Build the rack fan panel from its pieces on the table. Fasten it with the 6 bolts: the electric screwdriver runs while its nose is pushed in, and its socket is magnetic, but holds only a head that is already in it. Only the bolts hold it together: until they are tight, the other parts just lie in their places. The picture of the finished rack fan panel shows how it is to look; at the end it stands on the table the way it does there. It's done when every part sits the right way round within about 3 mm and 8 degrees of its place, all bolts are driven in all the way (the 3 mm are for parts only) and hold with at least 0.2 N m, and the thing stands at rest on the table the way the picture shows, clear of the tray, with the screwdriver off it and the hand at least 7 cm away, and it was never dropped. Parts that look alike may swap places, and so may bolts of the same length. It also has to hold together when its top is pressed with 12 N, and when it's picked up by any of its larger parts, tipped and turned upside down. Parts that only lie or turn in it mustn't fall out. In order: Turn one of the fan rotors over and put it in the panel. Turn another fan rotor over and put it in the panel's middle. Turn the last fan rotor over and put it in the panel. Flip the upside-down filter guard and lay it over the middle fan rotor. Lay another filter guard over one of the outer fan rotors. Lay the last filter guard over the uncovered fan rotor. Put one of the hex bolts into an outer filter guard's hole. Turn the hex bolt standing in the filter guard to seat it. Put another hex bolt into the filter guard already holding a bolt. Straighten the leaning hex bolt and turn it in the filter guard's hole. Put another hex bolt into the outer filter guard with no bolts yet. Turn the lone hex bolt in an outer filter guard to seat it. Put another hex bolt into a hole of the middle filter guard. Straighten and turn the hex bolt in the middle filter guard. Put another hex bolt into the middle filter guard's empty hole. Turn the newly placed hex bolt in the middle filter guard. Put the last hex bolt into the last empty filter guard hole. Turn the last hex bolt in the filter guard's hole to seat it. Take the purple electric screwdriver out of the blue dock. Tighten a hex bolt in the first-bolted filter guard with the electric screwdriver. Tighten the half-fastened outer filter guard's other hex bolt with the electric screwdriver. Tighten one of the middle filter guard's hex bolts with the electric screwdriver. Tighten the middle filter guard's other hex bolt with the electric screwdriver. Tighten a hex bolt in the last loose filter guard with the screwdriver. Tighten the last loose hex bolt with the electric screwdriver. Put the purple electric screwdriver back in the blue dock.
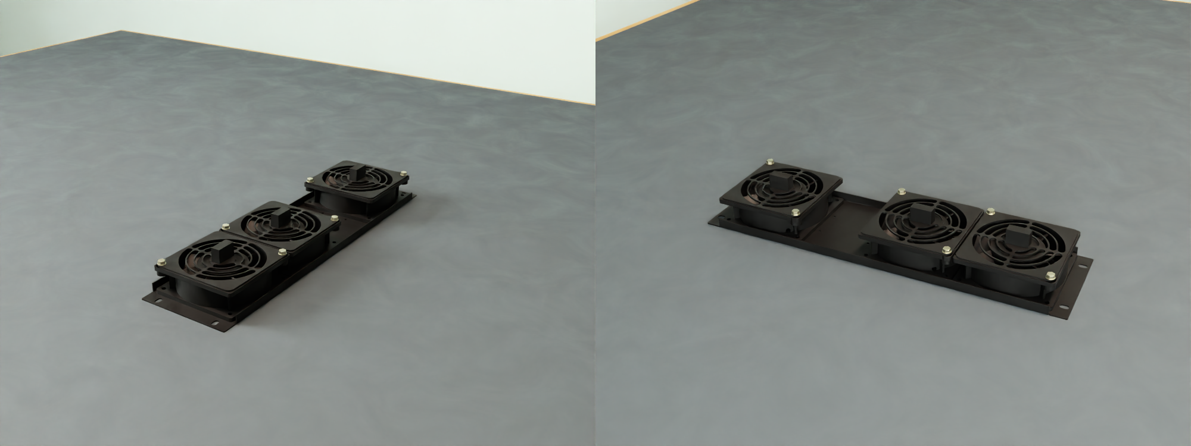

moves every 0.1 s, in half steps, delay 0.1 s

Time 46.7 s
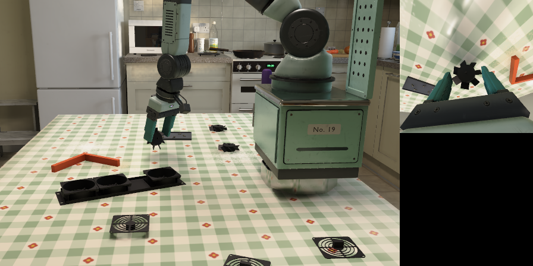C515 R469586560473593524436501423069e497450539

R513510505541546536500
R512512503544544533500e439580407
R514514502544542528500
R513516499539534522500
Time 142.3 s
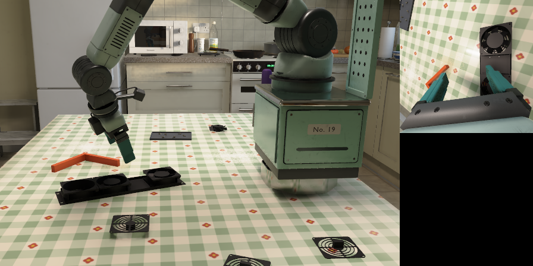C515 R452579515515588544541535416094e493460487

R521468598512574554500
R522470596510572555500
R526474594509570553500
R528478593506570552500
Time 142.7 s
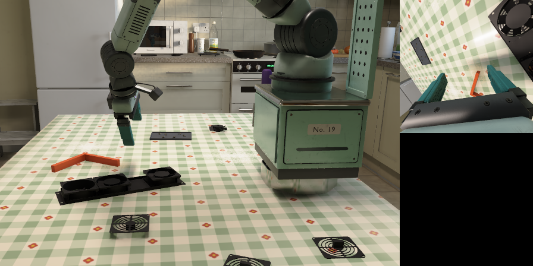C515 R457573536504588547476546415094e497454486

R532480593503572554500
R535482594502572556500
R537486595500572557500
R540490596497572556500
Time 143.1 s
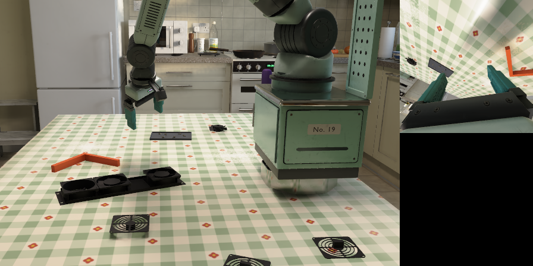C515 R464569556493587549421526444094e497452490

R541492593496572557500
R542494591493570556500
R547498591491568557500
R548502590489566558500
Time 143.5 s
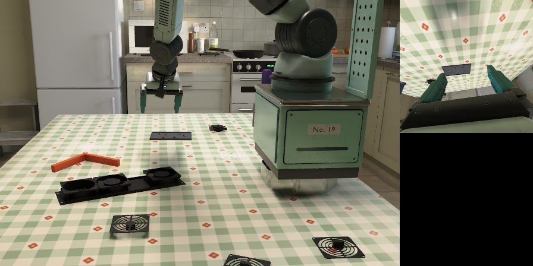C515 R472567574485585551401491486094e496448503

R550504589488568559500
R551504587483568559500
R552506579482562557500e552490650
R557510580480562558500
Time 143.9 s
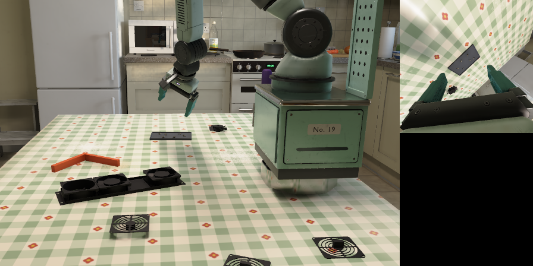C515 R482568592475581553420452536094e502443535

R558516579479562558500
R561518580477562559500
R561522575475560560500
R566524575471562562500
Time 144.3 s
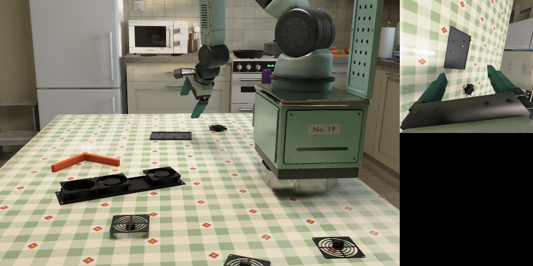C515 R494571609466577554470436571094e517445565

R568526574469560563500
R571530577468560563500e634548599
R570534571465558562500
R569534563466554560500
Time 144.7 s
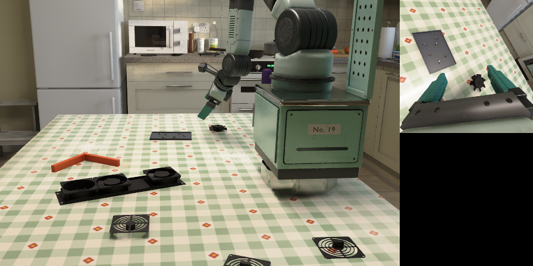C515 R508576625457571556532455583094e542454589

R559530552470544549500e651560549
R548526542476536540500e649560530
R531516530484524527500e619550515
R519510518490514516500e577534504
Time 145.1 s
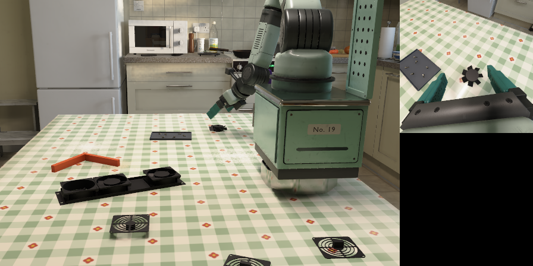C515 R521583637450565557572495570094e579468600

hold
R503500501501500502500
R502500499
hold
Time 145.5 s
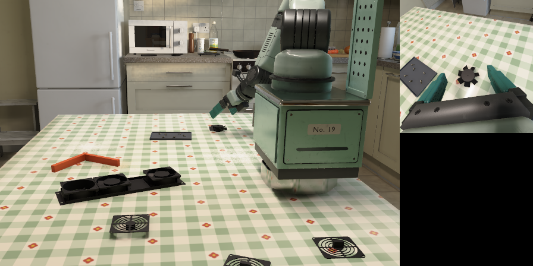C515 R523584639449564557574500567094e584471600

hold
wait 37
R500502500500500500497
R498506501
R495514504
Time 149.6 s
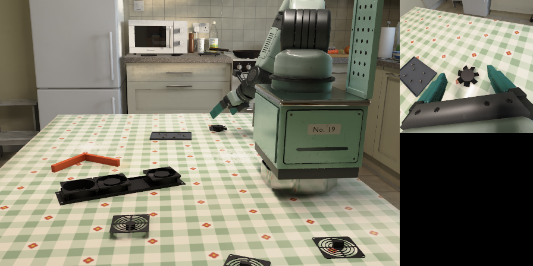C515 R523584639449564557574500567094e584471601

R492526506
R489536510
R490538507
R492534506
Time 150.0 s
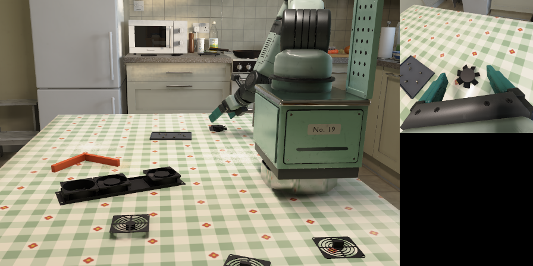C515 R521590641449564557574500567091e582478604

R495526504
R498520501
R500516500
R500516500
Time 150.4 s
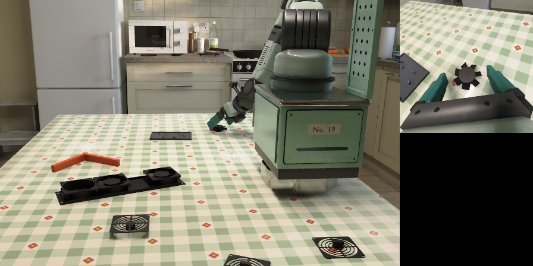C515 R520596641449564557574500567091e581483605

R500512500
R500506500500498500497
R500502500500498500509
hold
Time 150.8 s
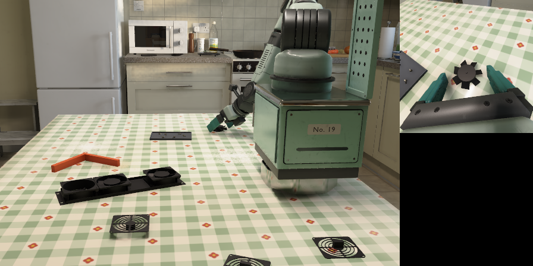C515 R520598641448564557574500568091e582484605

R500500500500500500497
hold
hold
hold
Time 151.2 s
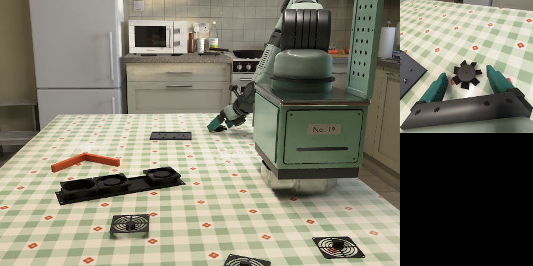C515 R520598641448564557574500568090e582484605

R500500500500500500497
hold
R500500500500500500497
hold
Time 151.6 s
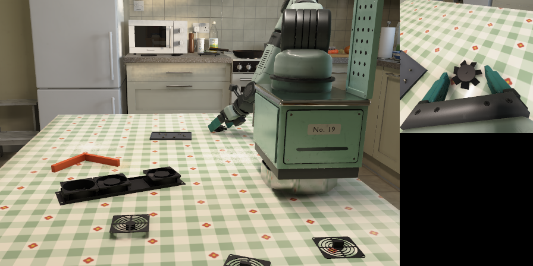C515 R520598641448564557574500568082e582484605

R500500500500500500497
hold
R500500500500500500497
hold
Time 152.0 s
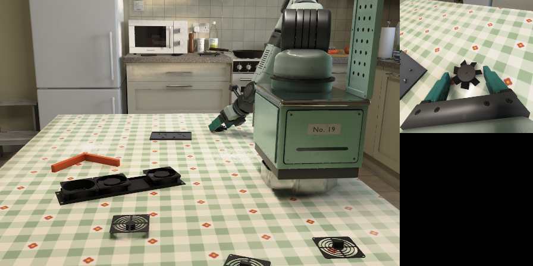C515 R520598641448564557574500568076e582484605

R500500500500500500497
hold
R500500500500500500497
hold
hold
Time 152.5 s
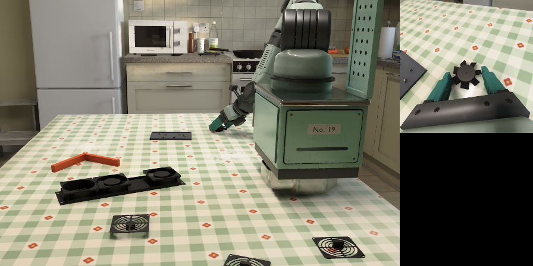C515 R520598641448564557574500568069e582484605

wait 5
Re633576478
hold
R503498501498502501496
R498498501500500500509
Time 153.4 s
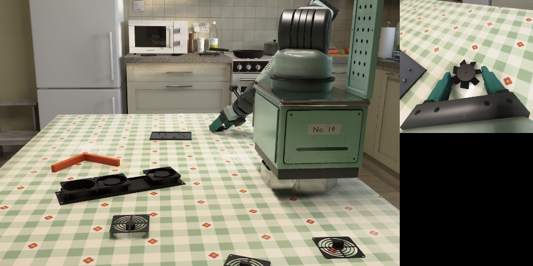C515 R520598641449565557574500567068e598494603

hold
hold
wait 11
R500498500
R499492498497500499500
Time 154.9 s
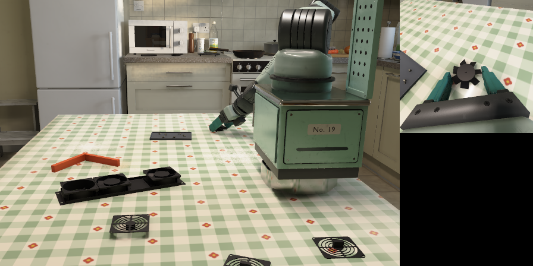C515 R520598641449564557574500567069e598494603

R502484495490498493500
R506472489481494482500
R511464482471490471500
R515460475463488462500
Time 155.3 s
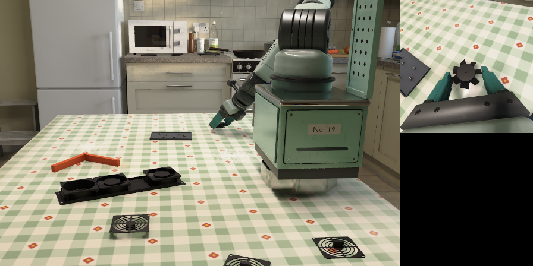C515 R522592639455577546571500570069e589477602

R517462470460488457500
R517466470458488453500
R516472468458488453500
R515474471459488450500
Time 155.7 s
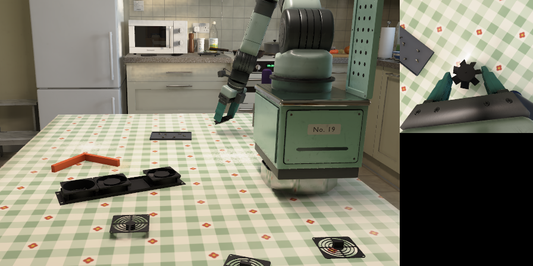C515 R525587633476595521565500576069e565458596

R517482470461488450500e342500454
R517488470463488449500
R519496469464488446500
R520500471467488447500
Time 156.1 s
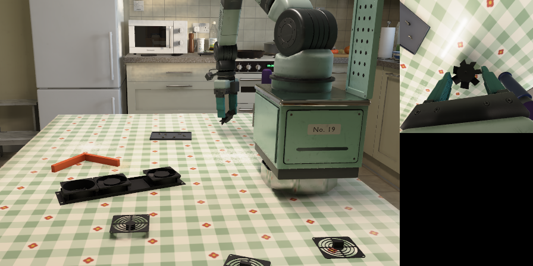C515 R528583625515598489557500582069e526459585

R520506471467486447500
R520514471466486445500
R520520471468488446500e437600503
R520526471471488447500
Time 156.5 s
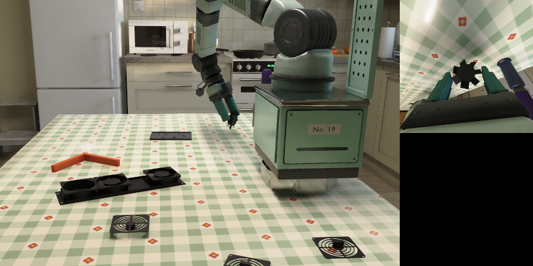C515 R532585619552580471549500587069e511476584

R515528475475488452500
R507528481481490465500
R498526492491496480500
R488522503498498496500
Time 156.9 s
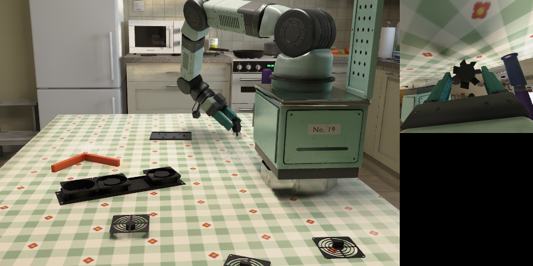C515 R534591615573559465544500590069e504495584

R482518508506500513500
R480520509513500527500
R482520508517500536500
R484516508520500544500e529424504
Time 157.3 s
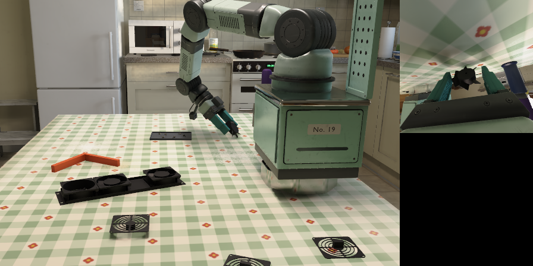C515 R530595617563572470543500590069e505490584

R485514507521500545500
R489512505521500545500
R491512504521500545500
R491512504520500544500
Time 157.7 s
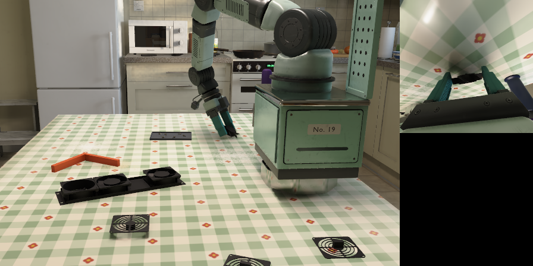C515 R528598618535592483543500590069e514475586

R493512503520500544500
R493510503519500542500
R495508503517500536500
R496506502512500525500
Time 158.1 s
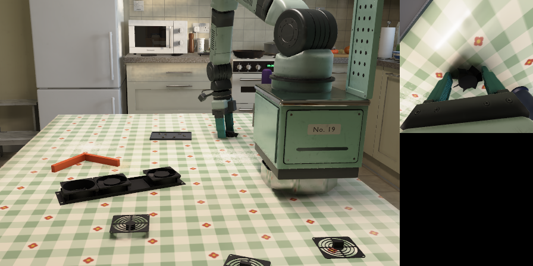C515 R526600619510599495543500590069e525467590

R498504501507500515521
R500502500503502507500
hold
R500502500500500500500
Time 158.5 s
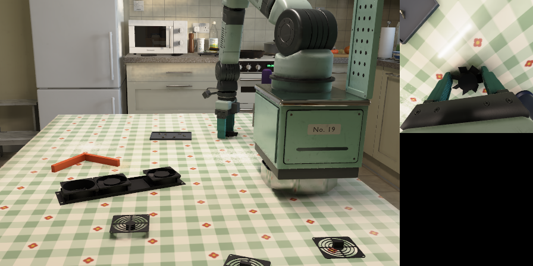C515 R526600619500600501544500590068e534465593

hold
hold
hold
R500500500
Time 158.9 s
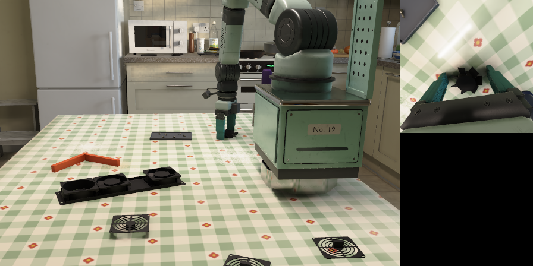C515 R526601619500600500543500590090e534465593

R500498500501500502500
R500494500504502509500
R500488500509502520500
R500478500516504534500
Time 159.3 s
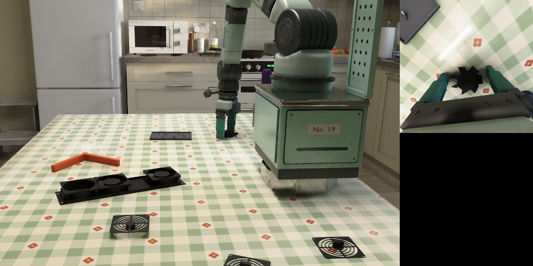C515 R526599619493600504544500590090e541463595

R500470500523506545500
R499466503525506548500
R499468503522504543497e673526508
R497478503517504532496
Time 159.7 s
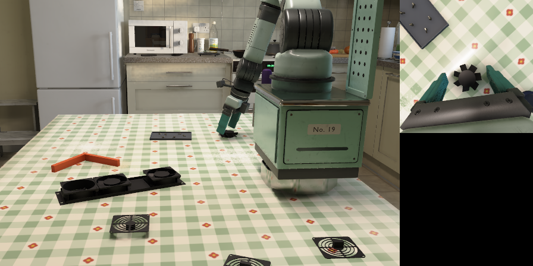C515 R526594619466592518547500588090e568462598

R496490502508502518509
R500496500503500507497
R500498500501500502500
hold
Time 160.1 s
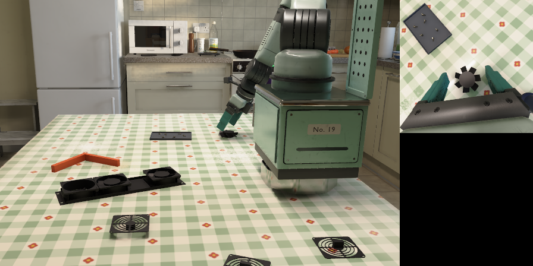C515 R526591620457587524548500588083e585467598

R500502500500500500497
hold
R500500500500500500497
hold
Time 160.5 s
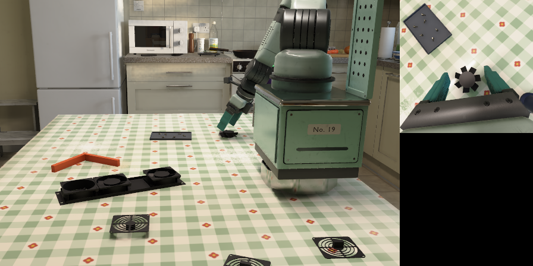C515 R526591620457587524548500587077e585467598

R500500500500500500497
hold
R500500500500500500497
hold
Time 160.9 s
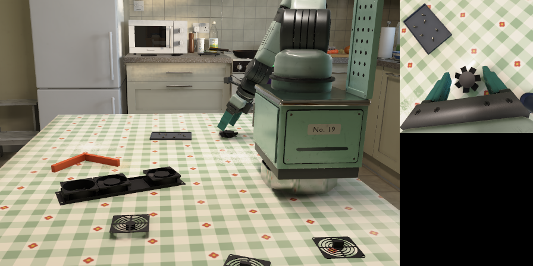C515 R526591620457587524548500587071e585467598

R500500500500500500497
hold
R500500500500500500497
hold
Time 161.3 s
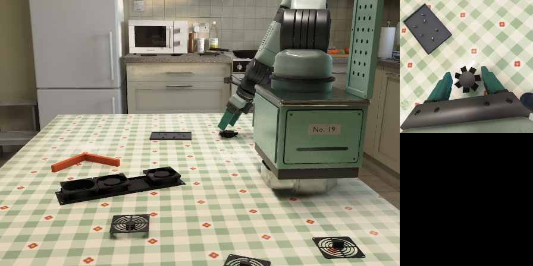C515 R526591620457587524548500587065e585467598

R500500500500500500497
hold
R500500500500500500497
hold
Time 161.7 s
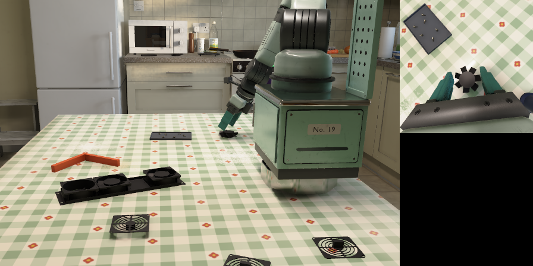C515 R526591620457587524548500587059e585467598

R500500500500500500497
hold
R500500500500500500497
hold
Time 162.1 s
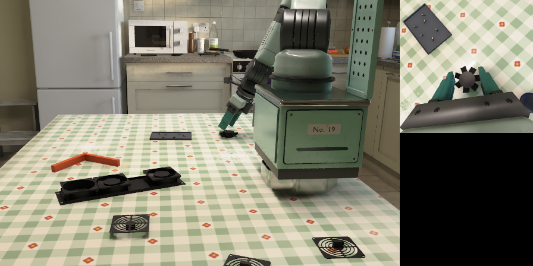C515 R526591620457587524548500587053e585467598

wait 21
R500500500500500500494
R500502500500506500500
R500506500500512500500
R501512497500514500504
R501516497500512500500
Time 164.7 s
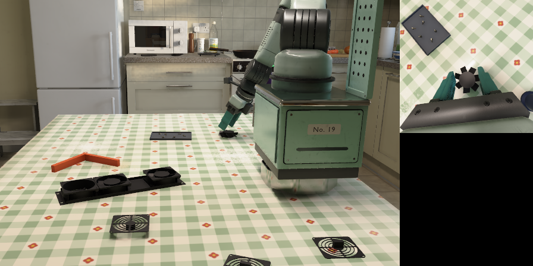C515 R525592620458587527553500585050e584468599

R501514497500508500500
R502510499500504500495
hold
hold
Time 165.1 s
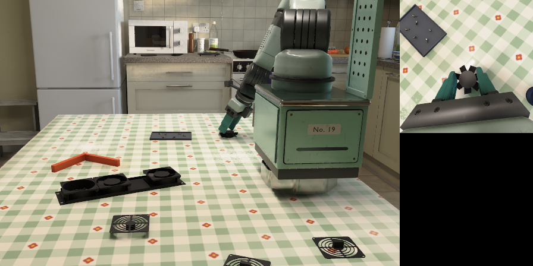C515 R526595619459587529557500582047e583469600

R500500500500500500495
hold
hold
R498502501500500500495
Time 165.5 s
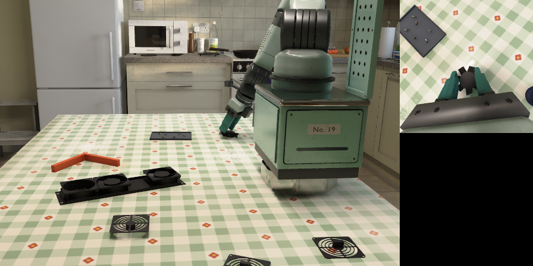C515 R526595620459587529558500582038e584469600

hold
R500500500500500500495
hold
R500502500500500500495
